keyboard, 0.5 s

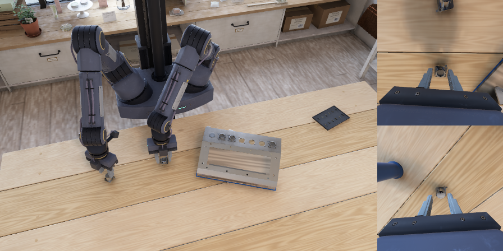R -327 1037 685, -1 100 0, 89 1 -45, 38. L -109 1055 760, 0 100 -1, 98 0 18, 38. Base. Camera 1092, 0 75 67, 100 1 0

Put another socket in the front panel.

L> d1 f1 x38
